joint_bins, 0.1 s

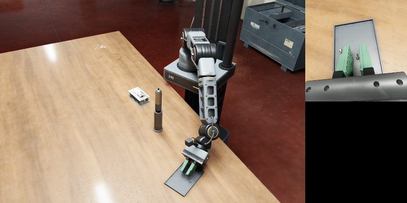R joints -41 71 67 -103 34 -51, 644 372 25, 85 2 -52, 2 -100 0, 16. Torso joints 474. Base. Camera 1279 721 934, -61 -50 -61, -63 77 0

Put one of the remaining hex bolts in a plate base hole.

128 128 128 127 128 129 50 128 128 128 128
